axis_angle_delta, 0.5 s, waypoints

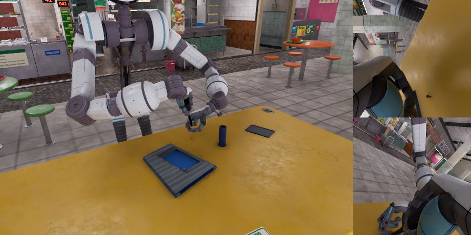R 491 174 973, -17 30 -94, -67 66 33, 23, tips 20 29 153, 32 71 154, 9 75 155. L 458 229 808, 59 -59 -55, 71 71 0, 0, tips 24 -52 132, 28 -65 135, 9 -55 81. Base. Camera 1529 -368 1458, -83 38 -42, 43 90 -3

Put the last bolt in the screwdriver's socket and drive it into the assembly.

right position: 0.0 0.0 0.0; rotation: -0.41 0.90 -0.16 0.3; gripper: 0.8; thumb: 0.2 3.2 -1.0; index: -0.2 -1.4 -0.6; middle: -0.2 -2.0 -1.1
left position: 0.0 0.0 0.0; rotation: 0.94 0.29 -0.16 0.3; thumb: -0.1 -0.2 -0.1; index: 0.0 0.2 -0.2; middle: 0.0 0.0 0.0
base: -0.1 0.1 0.0
